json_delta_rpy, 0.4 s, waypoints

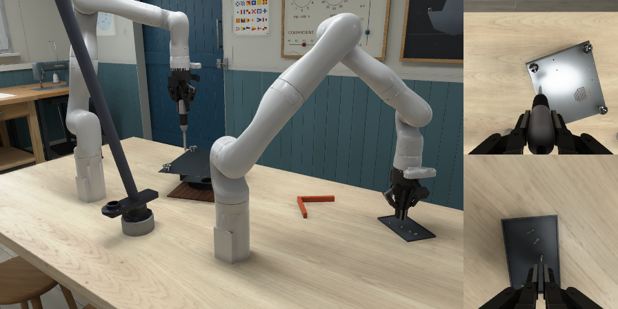R 475 -660 52, 0 0 -100, -73 68 0, 6. L 382 152 312, 0 0 -100, 0 -100 0, 31. Camera -679 -907 599, 75 58 -31, 61 -79 -2

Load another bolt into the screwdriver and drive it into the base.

{"right": {"position": {"x": -1.0, "y": 0.0, "z": -17.4}, "rotation": {"roll": 0.0, "pitch": 0.4, "yaw": -2.7}, "grip": 0.09}, "left": {"position": {"x": -0.1, "y": -0.9, "z": -10.0}, "rotation": {"roll": -0.2, "pitch": 0.0, "yaw": -0.5}, "grip": 0.25}}
